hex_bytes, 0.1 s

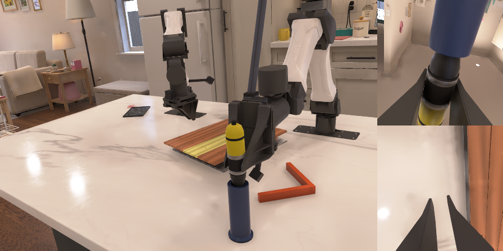R -22 336 1075, 0 100 -1, 67 -1 -74, 18. L 60 258 517, -59 3 -81, 81 0 -59, 32. Camera 411, -3 32 95, 100 10 0

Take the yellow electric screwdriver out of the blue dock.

79F6EF7FE8048007B8D4771B7FF8038017E67FDA5A
